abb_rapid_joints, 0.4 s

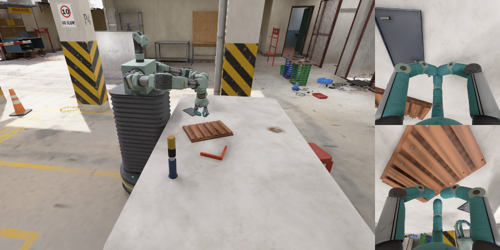R joints 106 44 -113 103 -99 75 81, 513 -200 130, 7 21 -98, -67 73 11, 13, tips 0 -15 133, 13 7 133, -12 8 132. L joints 69 41 -74 104 -135 111 101, 476 178 49, -4 -12 -99, 25 96 -13, 0, tips 0 8 132, 7 -4 131, -7 -4 131. Torso joints 298. Base. Camera 585 -1430 702, -13 88 -47, 99 14 0
T_ROB_R: MoveAbsJ [105.7,44.4,-113.3,102.8,-98.9,75.0,80.7], vmax, fine, tool0;
T_ROB_R: g_MoveTo 13.2;
T_ROB_R: Set_thumb [0.0,-14.6,132.9];
T_ROB_R: Set_index [13.0,7.1,132.7];
T_ROB_R: Set_middle [-12.3,7.5,132.1];
T_ROB_L: MoveAbsJ [69.2,40.8,-73.9,104.1,-135.2,110.6,100.5], vmax, fine, tool0;
T_ROB_L: g_MoveTo 0.0;
T_ROB_L: Set_thumb [0.0,8.0,131.7];
T_ROB_L: Set_index [7.0,-3.7,131.4];
T_ROB_L: Set_middle [-7.2,-3.5,131.3];
Set_torso [298.2];
Set_base [0.0,0.0,0.0];

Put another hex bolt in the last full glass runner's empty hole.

T_ROB_R: MoveAbsJ [100.7,39.7,-103.2,105.0,-96.7,64.8,92.5], vmax, fine, tool0;
T_ROB_R: g_MoveTo 13.5;
T_ROB_R: Set_thumb [0.0,-14.6,133.0];
T_ROB_R: Set_index [12.9,7.2,132.5];
T_ROB_R: Set_middle [-12.8,7.3,132.2];
T_ROB_L: MoveAbsJ [62.3,29.8,-61.5,88.1,-119.8,101.4,93.4], vmax, fine, tool0;
T_ROB_L: Set_thumb [0.0,6.8,130.9];
T_ROB_L: Set_index [3.2,-1.6,129.2];
T_ROB_L: Set_middle [-3.2,-1.5,129.3];
Set_base [0.0,-0.1,0.0];
